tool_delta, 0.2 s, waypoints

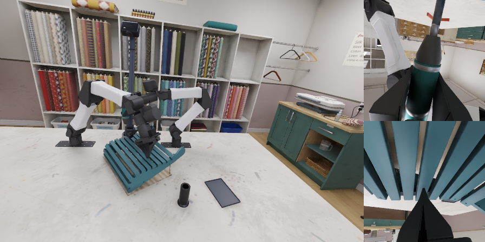R -113 447 638, 42 86 -29, 52 3 86, 0. L -275 323 821, -81 25 -53, 54 -5 -84, 37. Camera 556, 4 37 93, 99 -11 0

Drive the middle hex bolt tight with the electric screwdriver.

R500500500 L500500500500500500490
